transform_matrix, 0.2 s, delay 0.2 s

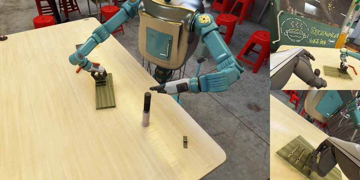R 515 -187 54, -4 1 -100, -73 68 3, 0, tips 18 35 107, 19 54 108, 7 45 63. L 562 275 312, -29 -76 -58, -93 35 0, 53, tips 15 -1 125, 15 -93 125, 6 -44 74. Base. Camera 1066 528 833, -56 -43 -71, -62 79 1
right matrix: -0.678 -0.734 -0.036 0.515 -0.735 0.678 0.012 -0.187 0.015 0.035 -0.999 0.054; gripper: 0.000; thumb: 0.018 0.035 0.107; index: 0.019 0.054 0.108; middle: 0.007 0.045 0.063
left matrix: -0.207 -0.935 -0.289 0.562 -0.541 0.355 -0.763 0.275 0.815 -0.002 -0.579 0.312; gripper: 0.053; thumb: 0.015 -0.001 0.125; index: 0.015 -0.093 0.125; middle: 0.006 -0.044 0.074
base: 0.000 0.000 0.000

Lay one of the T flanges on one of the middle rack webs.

right matrix: -0.678 -0.733 -0.050 0.512 -0.735 0.677 0.045 -0.190 0.001 0.068 -0.998 0.040; thumb: 0.019 0.039 0.105; index: 0.019 0.049 0.105
left matrix: -0.207 -0.935 -0.289 0.562 -0.540 0.356 -0.762 0.275 0.815 -0.002 -0.579 0.312
